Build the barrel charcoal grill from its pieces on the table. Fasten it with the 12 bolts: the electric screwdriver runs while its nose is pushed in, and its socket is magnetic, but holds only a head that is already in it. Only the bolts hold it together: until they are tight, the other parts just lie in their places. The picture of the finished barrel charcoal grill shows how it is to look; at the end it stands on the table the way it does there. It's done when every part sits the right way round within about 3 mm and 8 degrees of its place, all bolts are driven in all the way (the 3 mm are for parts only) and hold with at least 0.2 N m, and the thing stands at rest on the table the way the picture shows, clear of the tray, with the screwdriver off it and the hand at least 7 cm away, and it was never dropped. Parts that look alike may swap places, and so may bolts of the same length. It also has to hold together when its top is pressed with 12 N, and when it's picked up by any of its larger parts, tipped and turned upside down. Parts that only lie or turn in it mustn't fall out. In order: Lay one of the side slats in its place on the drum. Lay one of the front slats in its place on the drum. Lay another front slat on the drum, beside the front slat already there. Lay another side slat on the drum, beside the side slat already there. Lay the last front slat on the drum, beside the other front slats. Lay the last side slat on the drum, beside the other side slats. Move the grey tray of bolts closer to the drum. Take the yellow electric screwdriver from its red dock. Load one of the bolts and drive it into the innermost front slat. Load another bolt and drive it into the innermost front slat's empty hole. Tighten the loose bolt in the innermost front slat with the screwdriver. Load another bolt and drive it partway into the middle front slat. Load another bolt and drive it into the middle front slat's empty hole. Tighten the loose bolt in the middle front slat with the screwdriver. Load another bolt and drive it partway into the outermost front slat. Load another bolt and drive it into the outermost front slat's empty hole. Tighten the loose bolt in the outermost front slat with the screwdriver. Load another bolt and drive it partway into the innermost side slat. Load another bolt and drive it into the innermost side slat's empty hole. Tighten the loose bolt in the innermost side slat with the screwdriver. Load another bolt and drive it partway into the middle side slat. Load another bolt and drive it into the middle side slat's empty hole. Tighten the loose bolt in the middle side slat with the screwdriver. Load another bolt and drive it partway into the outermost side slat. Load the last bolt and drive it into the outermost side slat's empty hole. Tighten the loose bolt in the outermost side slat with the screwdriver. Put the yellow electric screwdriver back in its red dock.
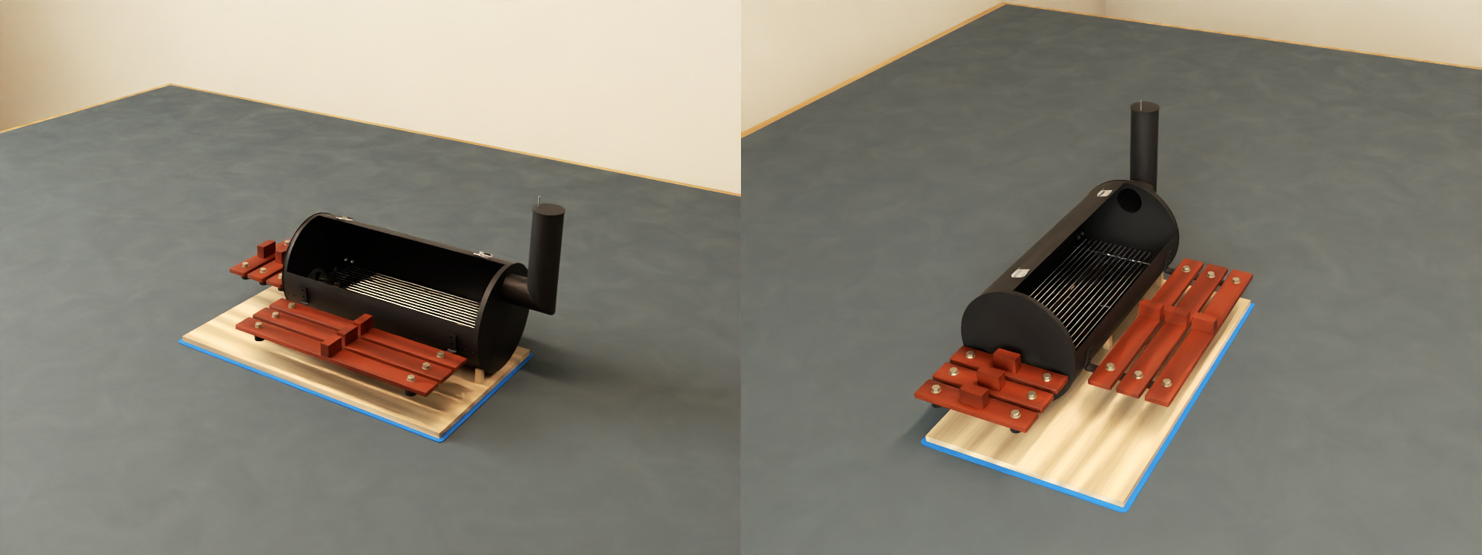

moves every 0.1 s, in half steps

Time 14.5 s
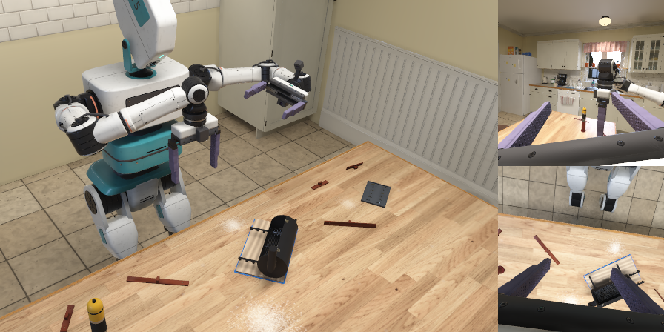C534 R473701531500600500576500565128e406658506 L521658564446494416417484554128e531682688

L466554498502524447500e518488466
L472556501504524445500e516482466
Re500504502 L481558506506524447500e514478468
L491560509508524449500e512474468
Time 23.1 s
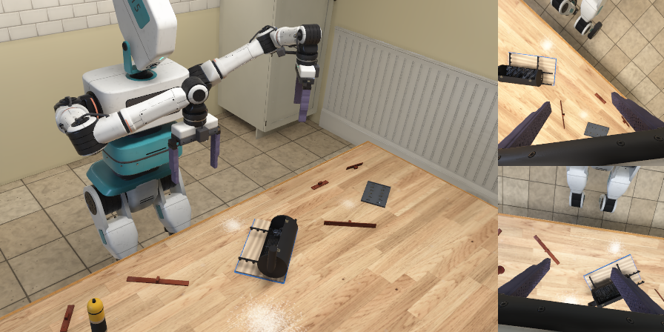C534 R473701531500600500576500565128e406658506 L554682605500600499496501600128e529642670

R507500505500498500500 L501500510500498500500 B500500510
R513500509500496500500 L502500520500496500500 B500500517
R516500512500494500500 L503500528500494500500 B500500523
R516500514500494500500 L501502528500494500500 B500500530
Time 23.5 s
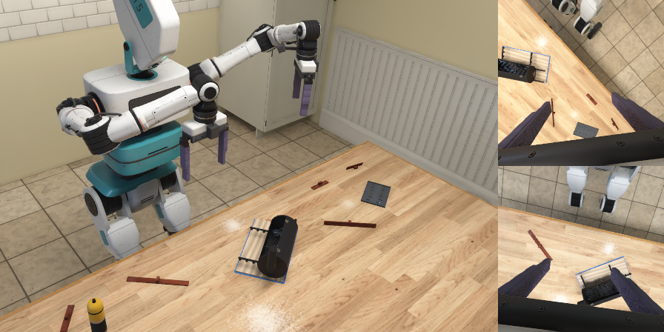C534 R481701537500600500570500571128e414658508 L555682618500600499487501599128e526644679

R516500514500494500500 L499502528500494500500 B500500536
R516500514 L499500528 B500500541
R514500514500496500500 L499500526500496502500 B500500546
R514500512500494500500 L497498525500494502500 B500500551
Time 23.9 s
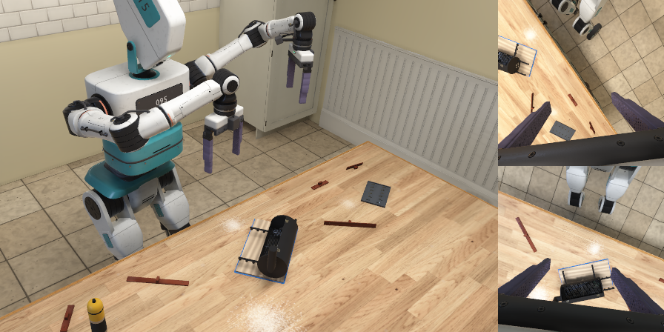C534 R494701551499600500557500582128e431658512 L554682644500600499471501596128e517647697

R512500513 L497500525502494500500 B500500556
R510500515500496498500 L495500525502496500500 B500500561
R510498515500496498500 L495500523500496500500 B500500566
R508498515500496500500 L494500521500496500500e488500516 B500500569
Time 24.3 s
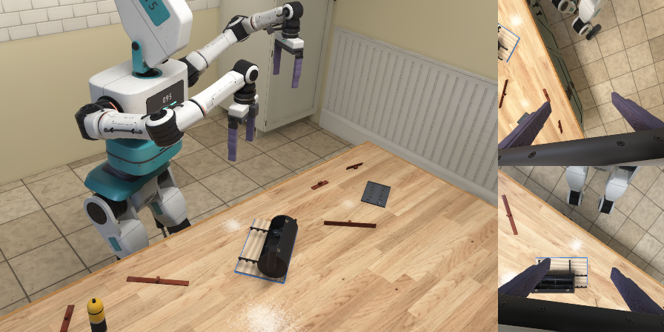C534 R508701572500600500537500593128e453657521 L545682676500600499450501586128e499649719

R506500513500496500500 L492500519500496500500 B500500572
R505500509500496498500 L492500515e487498510 B500500575
R505500509500496498500 L493500513500498500500 B500500578
R503500512 L493498511502496500500 B500500580
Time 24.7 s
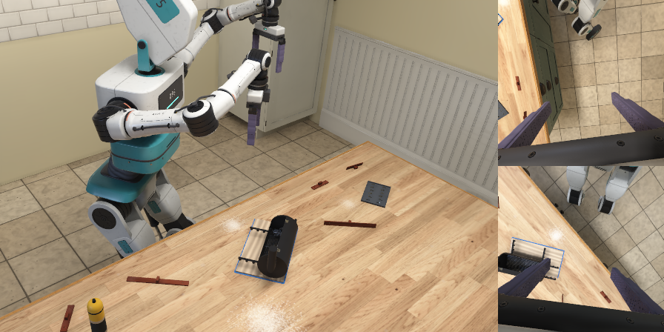C534 R517701599500600500511500599128e476657536 L526682709501600499429501571128e471649739

R501500510500498500500 L493500509e490496503 B500500582
R501500506 L493500507 B500500583
R498500504500498500500 L495498505 B500500583
B500500583
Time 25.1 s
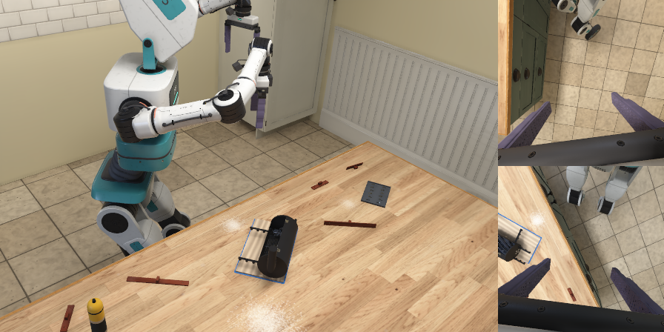C534 R519701625500600499488501599128e495657558 L502682734501600500415501552128e437649752

B500500583
B500500582
B500500581
R502500498 L504500498 B500500579
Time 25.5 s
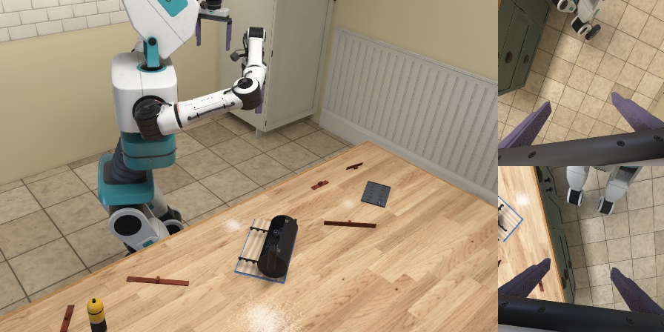C534 R515701653500600499463501593128e508657582 L471682754501600500404501529128e404649755

R503500494500502500500 L508500497 B500500576
R503500492 L509500495500502500500 B500500573
R503500492500502500500 L511500495 B500500570
R503500492502504500500 L512500497500502500500e514500502 B500500567
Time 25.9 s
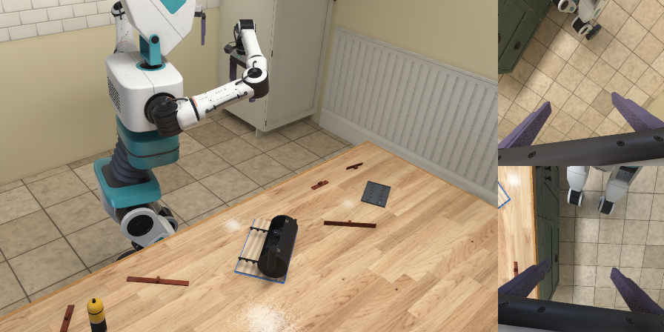C534 R504701677500600499442501581128e515657604 L438682765501600500400501505128e375648750

R505500489 L514498496500504500500 B500500563
R507500489500504500500 L518500496 B500500558
R509500487 L520500498500504500500e519496504 B500500553
R510500487500504500500 L522500497500504500500 B500500548
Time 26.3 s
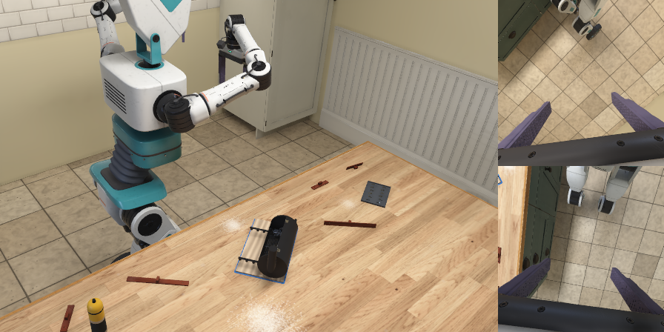C534 R495701691500600500431500572128e518658621 L416682768501600500400501490128e355648743

R510500487500504500500 L522500497500504500500 B500500543
R510500487500504500500 L524498499500504500500 B500500537
R512500486500506500500 L524500499500506500500 B500500532
R514500484500506500500 L526500499500506502500 B500500526
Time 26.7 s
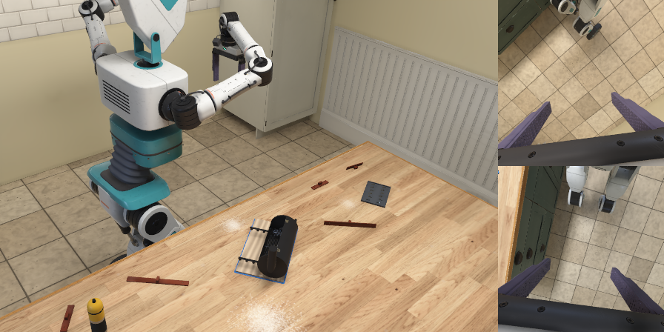C534 R490701697501600500426501567128e520658632 L405682768501600500401501483128e345646736

R514500484500504500500 L528500501500504500500 B500500519
R516500484500506500500 L530500500500506500500 B500500512
R516500484500506500500 L530500500500506500500 B500500506
R514500484500506500500 L528500501500506500500 B497500502
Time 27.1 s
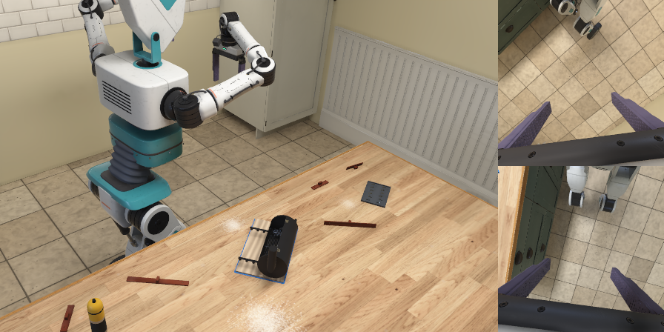C534 R491701696501600500426500568128e522658633 L407682768500600500401500484128e345643735

R510500487 L524500501 B488500500
R507500491500502500500 L514498498500502500500 B476500500
R501498492500502500500 L503498496 B464500500
L500498496502502498500 B455500500
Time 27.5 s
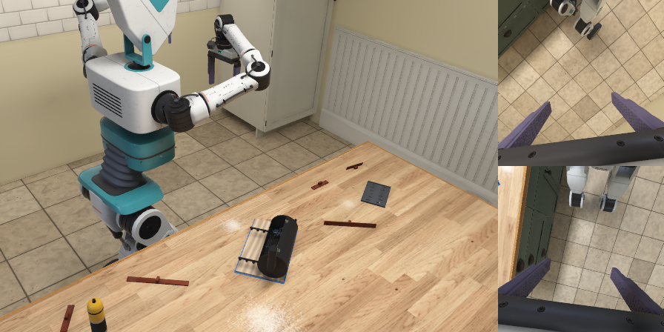C534 R486701688500600500428500569128e517659624 L404682761500600499401500486128e342642728

B447500500
B441500501
B437500501
B436500500
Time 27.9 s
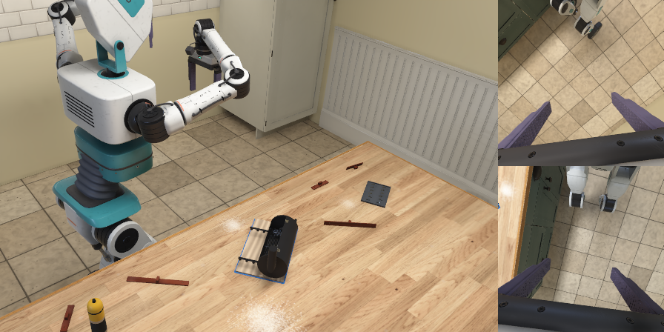C534 R465701666500600500428500569128e500659605 L383682740501600500401501486128e324642709

B437500500
B440500500
L500500502 B445500500
B452500500
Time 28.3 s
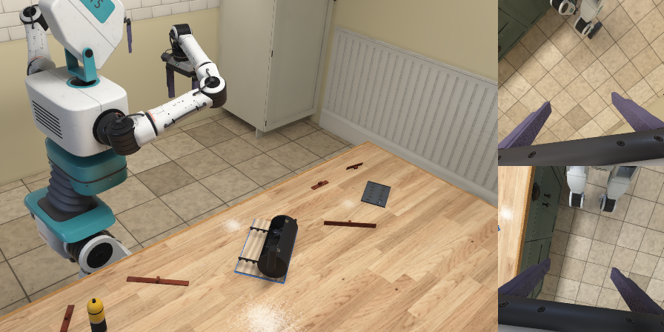C534 R447701647501600500428500569128e481659586 L365681721501600500401501486128e305642690

R502500502 B461500500
B471500500
B483500501
R502502502 B494500500
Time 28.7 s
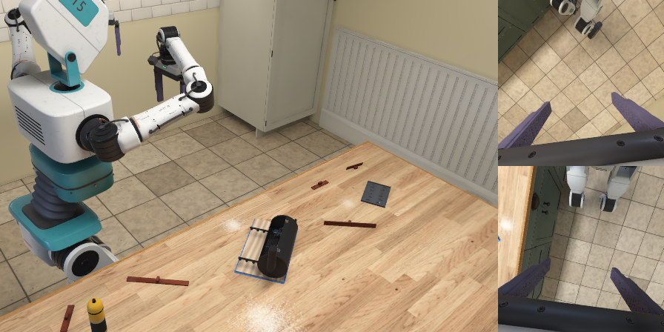C534 R440700639501600500428500569128e472659576 L358681713501600500401501486128e296642680

R504502502 L506502503 B500500495
R509502495500502500500 L516502502500502502500 B501500486
R514500482500506500500 L528500499500504502500 B500500477
R517500476500508500500 L536498496500508500500 B499500468
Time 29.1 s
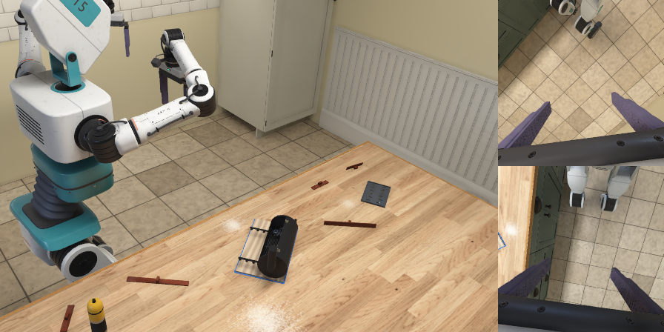C534 R444701635501600500432501573128e474659570 L367682713500600500400500491128e303641683

R517500476500508502500 L538500495500508500500 B499500460
R515500478500508502500 L538500495500506500500 B500500453
R515500478500506500500 L537500493500508500500 B500500446
R513500476498506500500 L533500492500508500500 B500500439
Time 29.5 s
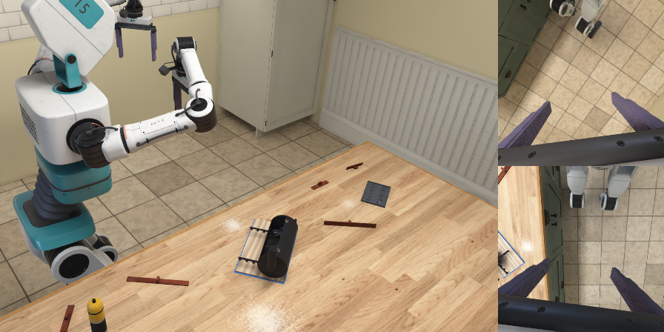C534 R456701616500600500448500585128e475660548 L396682708500600500401500512128e327639689

R509500477498506500500 L529500490500506498500 B500500433
R508500479500506500500 L527498491500504498500 B500500429
R506500483 L523500489500504500500 B500500426
R504500485500504500500 L519500490502504500500 B500500423
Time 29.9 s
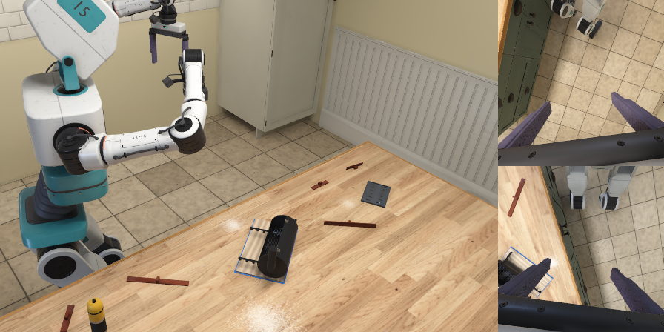C534 R466701589500600500471500596128e469660518 L431682693500600499407500537128e359638691

R503500488 L513500492502504498500 B500500420
R501498490500502500500 L509500493 B500500419
R499498494 L505500495500502500500 B500500420
B500500422
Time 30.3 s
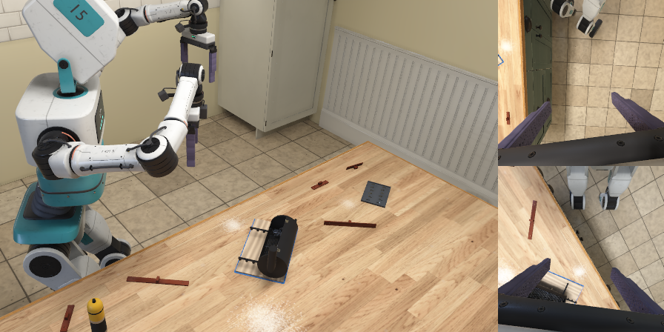C534 R468701559500600500497500600128e453660490 L462682669500600500420500560128e392637685

R500500504 L496500502500498500500 B500500425
R501500508 L493500507 B500500428
R501500510498498500500 L491500511 B500500432
R501500512498496500500 L490500513500498500500 B500500437
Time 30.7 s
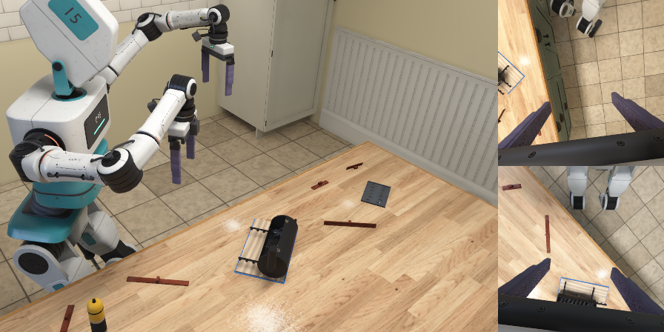C534 R463701534500600499521501598128e434660472 L483682642500600500437500577128e416638675

R504500514500496500500 L488500518500496500500 B500500443
R506500517500496500500 L488500522500494498500 B500500450
R507500521500494500500 L487500526500494500500 B500500457
R509500523500494500500 L485500530500494500500 B500500465
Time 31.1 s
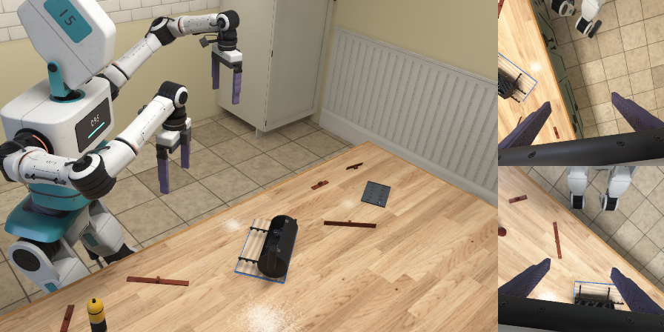C534 R459701523500600500532500595128e420660464 L490682628500600500445500584128e431639669

R511500525500492500500 L486500532498492500500 B500500474
R511500527500492500500 L482500536498492500500e479504527 B500500483
R512500529500492500500 L482502538500492500500 B500500492
R512500529500492500500 L482500536500492500500
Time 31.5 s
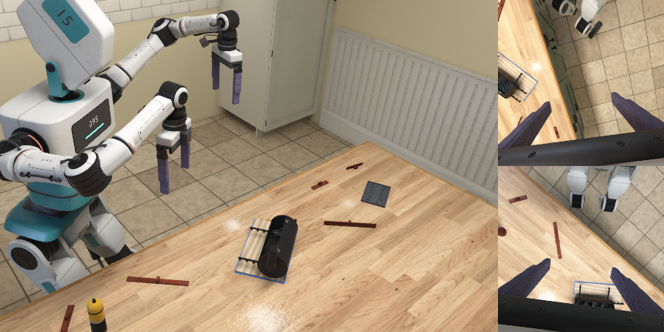C534 R459701523500600500531500595128e417659466 L490682629500600499444501583128e432640670

R509500523500494498500 L485500530500494500500
R506500515 L490500519500496500500
R503500508500498500500 L495500509
hold
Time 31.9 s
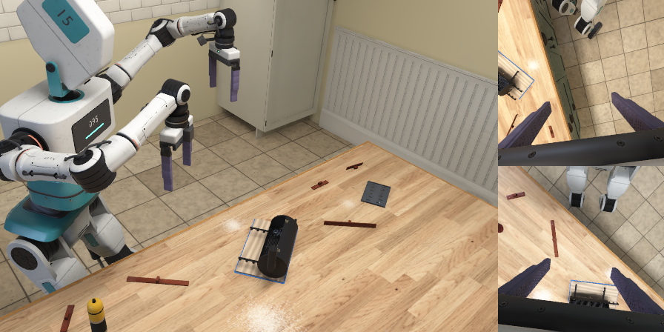C534 R461701527500600500527501596128e419659469 L487682634500600499441501581128e430642674

hold
hold
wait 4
R500510500 L500510500
R500524500e500524500 L500524500e500526500
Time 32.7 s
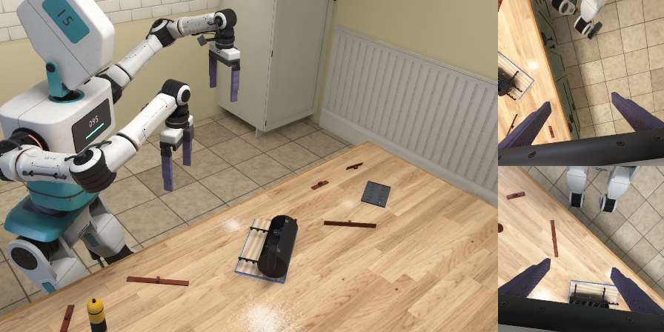C534 R461701527500600500527500596128e419659469 L487682634500600499441501581128e430643674

R500538500e500542502 L500538500e500542498
R500544500e500546502 L500544500e500546496
R500536500e498538502 L500538500e500538496
R500522500 L500524500
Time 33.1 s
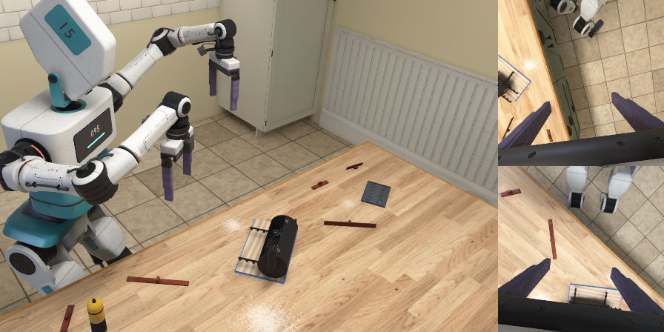C534 R461710527500600500527500596128e419669469 L487691634500600499441501581128e430652674

R500508500
hold
hold
hold
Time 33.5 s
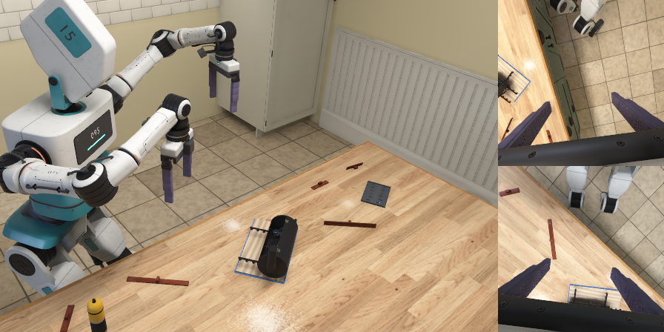C534 R461711527500600500527500596128e419669469 L487692634500600499441501581128e430652674

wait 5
R500498500
R500484496500502500500e494482501
R499468488500506500492e483462496
R495468456500516500500e462452472
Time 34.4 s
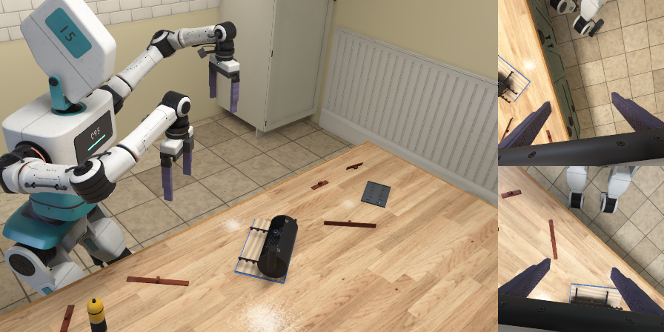C534 R460708526500600499529501596128e418665469 L487693634500600499441501581128e430653674

R491478425500528500488e444448452
R489488411500536500500e437456445
R489496411500538500480
R492500412500538500500e454498449
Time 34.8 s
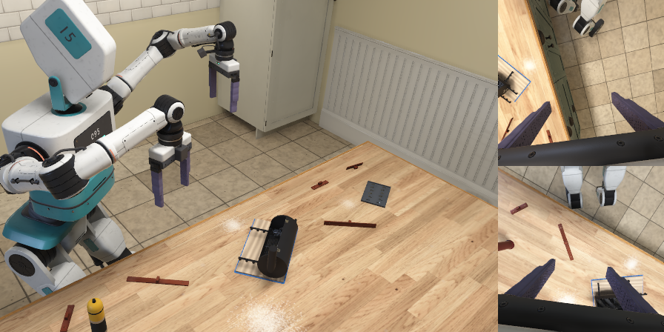C534 R459705510500600499549500587108e405657458 L487692634500600499442501581128e430653674

R491502410500538500496
R487502411500536502500
R485504409500536502491
R485502409498536500500
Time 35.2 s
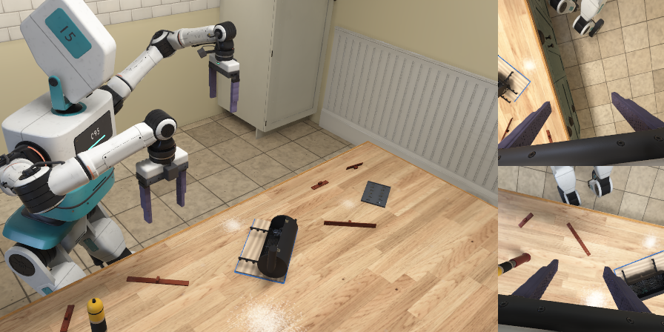C534 R456705488500600500574500567095e396660447 L487692634500600499441501581128e430653674

R485500409498536500492
R483500411498538500500e456506471
R484502413498538500496
R482504416500536500500
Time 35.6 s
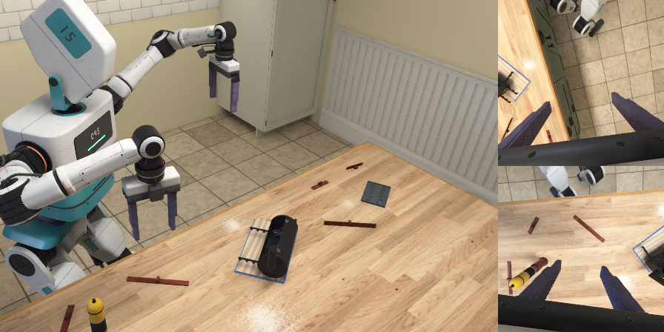C534 R452705468500600500590500543083e386662440 L487692634500600499441501581128e430653674

R480504414500536500492
R475504412498536500500
R472504415498536500492
R466506415498538500500e456510483
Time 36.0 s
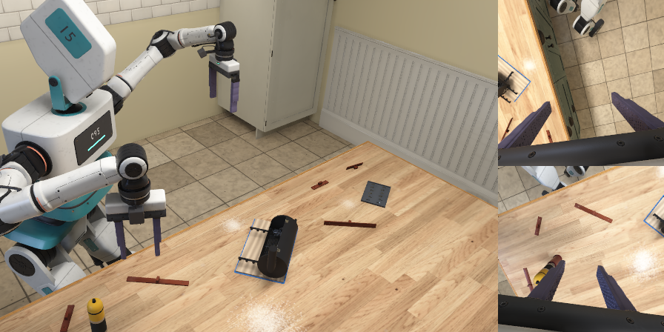C534 R448706451500600500598500520067e377666435 L487692634500600499441501581128e430653674

R461508414500538500496
R460506418500536500500
R460506422498536502491
R458508422498536500500
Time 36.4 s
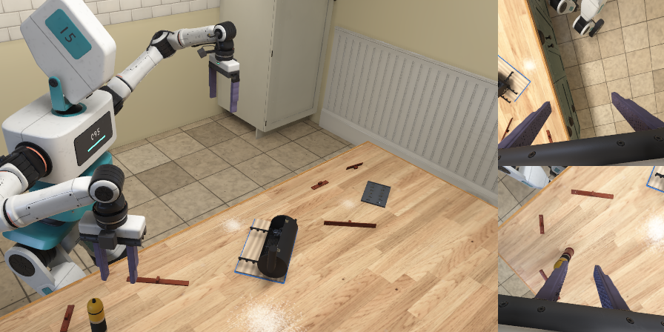C534 R439708432500600500600500491055e368669432 L487692634500600499441501581128e430653674

R453512423498536500496
R451522423500538500500
R453532425500538500492
R453546427498536500500
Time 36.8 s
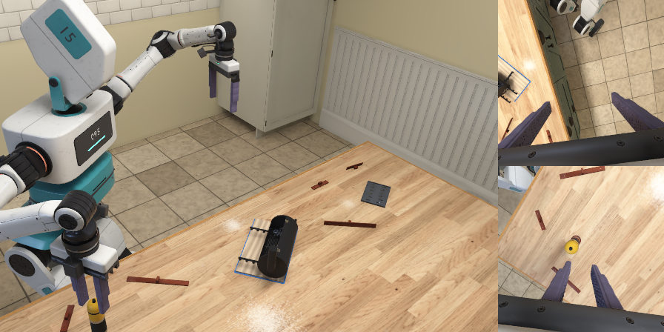C534 R427713413500600501592500460042e359674429 L487692634500600499441501581128e430653674

R453558429498534500496
R454566437500532502500
R455572443500530500496
R455580447498528500500
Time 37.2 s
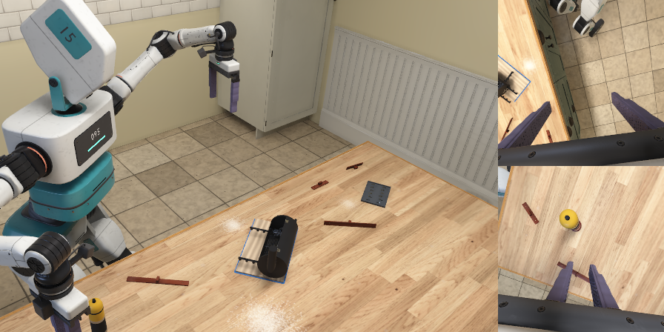C534 R417727399500600501579501438034e351681428 L487692634500600499441501581128e430653674

R456584451498528500496
R462586450498526500500
R464586450500524500492
R466582454500524500500
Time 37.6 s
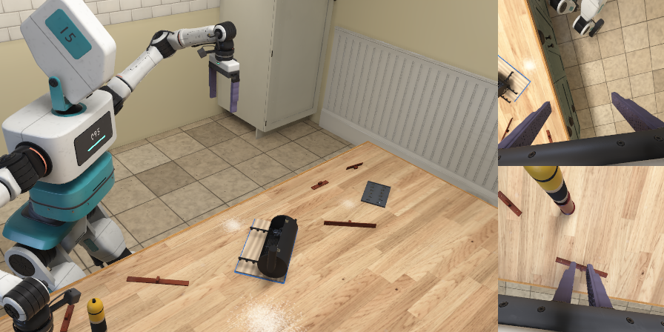C534 R408746388499600500565501424022e345687428 L487692634500600499441501581128e430653674

R467576458498522500500
R473566463498518498500
R478558470500514498500
R488548483e502498500
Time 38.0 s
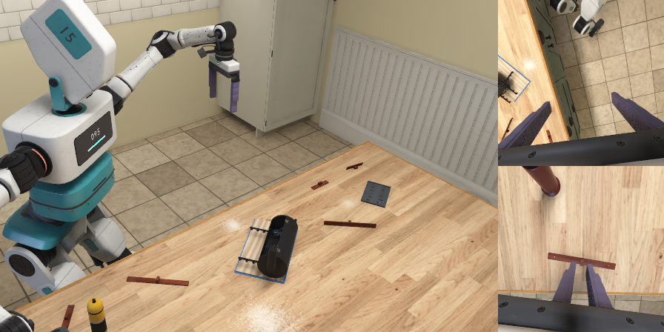C534 R401761380499600500553501415022e344689428 L487692634500600499441501581128e430653674

R498538496498502500500
R500522500
hold
hold
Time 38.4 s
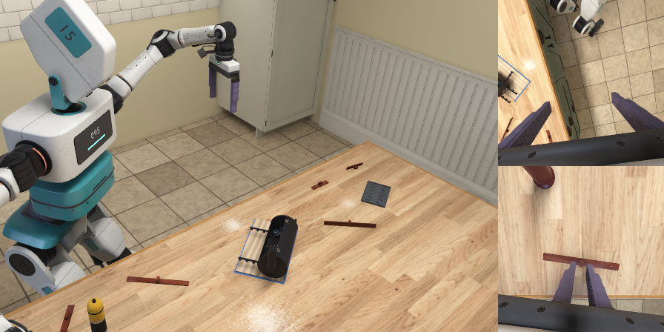C534 R401767379499600500552500415022e344689428 L487692634500600499441501581128e430653674

hold
hold
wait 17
R502506502
R502518502
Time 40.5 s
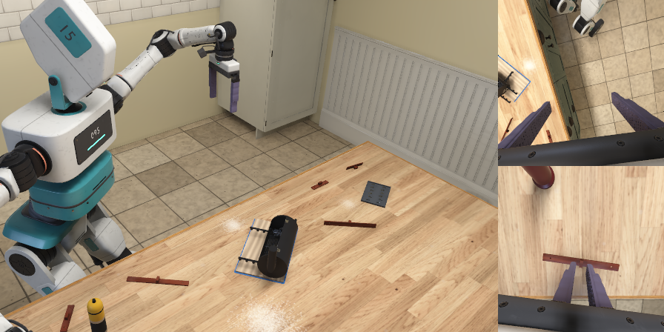C534 R401767379499600500552500415022e344689428 L487692634500600499441501581128e430653674

R500526500
R500528500
R500524500
R500522500
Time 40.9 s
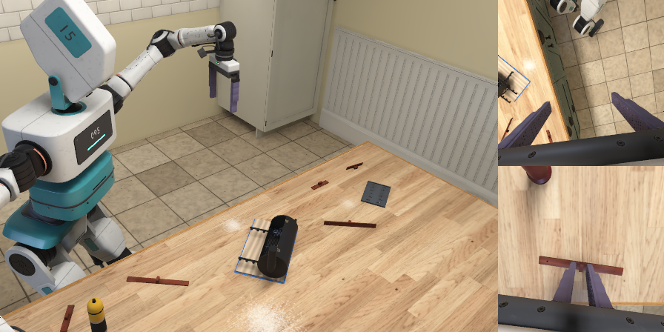C534 R401773379499600500552500415022e346689428 L487692634500600499441501581128e430653674

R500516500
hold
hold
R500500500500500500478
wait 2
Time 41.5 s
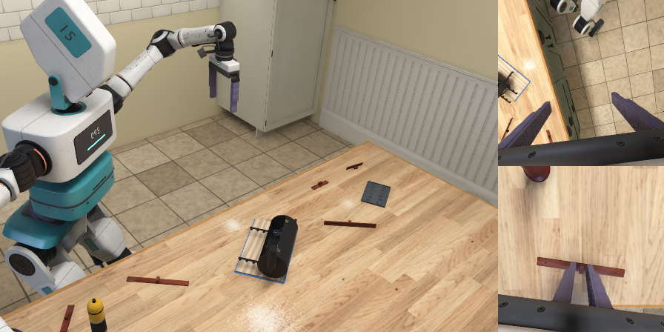C534 R401775379499600500552500415022e346690428 L487692634500600499441501581128e430653674

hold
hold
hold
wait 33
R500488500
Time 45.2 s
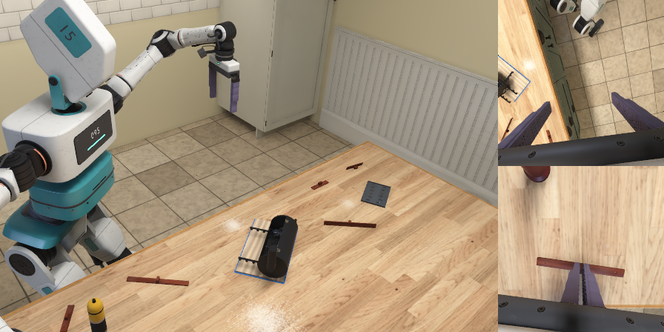C534 R401775379499600500552500415007e346690428 L487692634500600499441501581128e430653674

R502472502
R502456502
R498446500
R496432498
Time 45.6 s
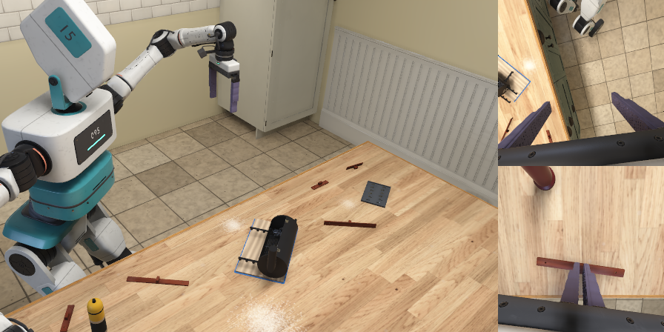C534 R401764379499600500552500415008e344689428 L487692634500600499441501581128e430653674

R498416498
R498406498
R496402498
R498402498
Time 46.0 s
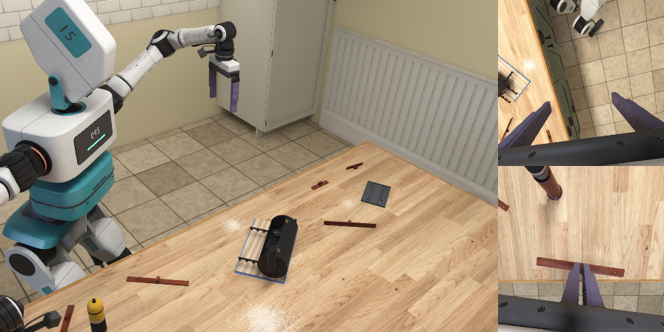C534 R400743379500600500552500415007e343687428 L487692634500600499441501581128e430653674

R500406498
R502408498
R502408498
R500408500
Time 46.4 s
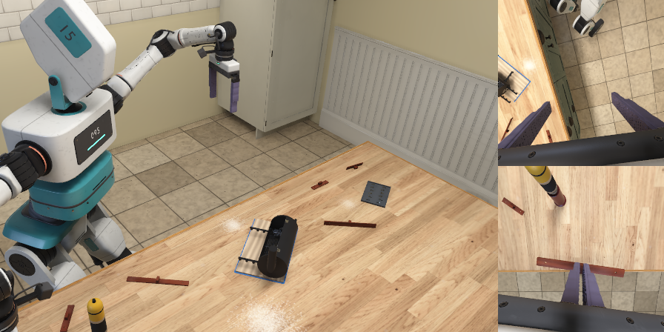C534 R400725378500600500552500415007e349682428 L487692634500600499441501581128e430653674

R498412502e527460505
R498428504e521452508
R502444502e515452508
R502466500
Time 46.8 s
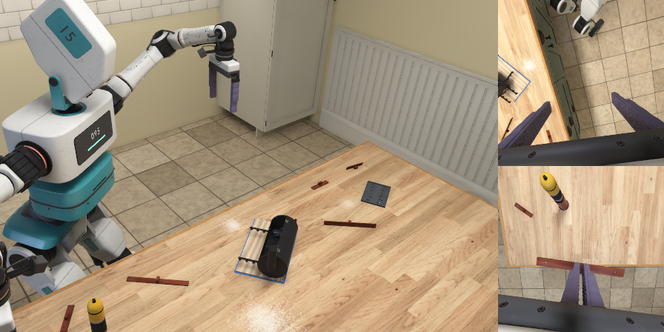C534 R400707379499600500552500415007e353673429 L487692634500600499442501581128e430653674

R502488500
hold
hold
R500500500
hold
